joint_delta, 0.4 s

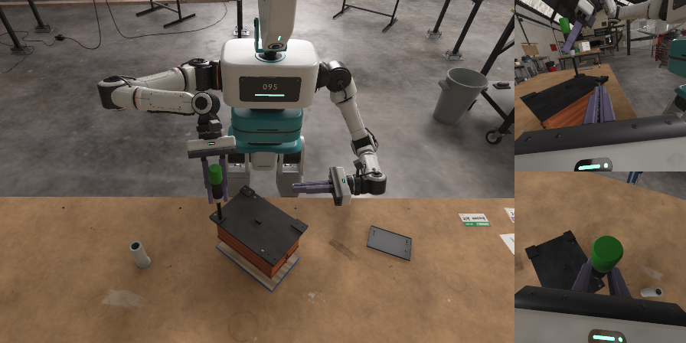R joints 104 50 -88 123 -113 78 -114, 525 -153 1069, 65 12 -75, 18 -98 0, 30. L joints 11 29 -6 103 -68 81 -69, 404 85 971, 0 -100 -10, -100 0 0, 2. Torso joints 351. Base. Camera 1087 -64 1767, -69 2 -72, 1 100 2

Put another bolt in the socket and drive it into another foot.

R502499502497507502497471 L500500500500500500501498 B500500500
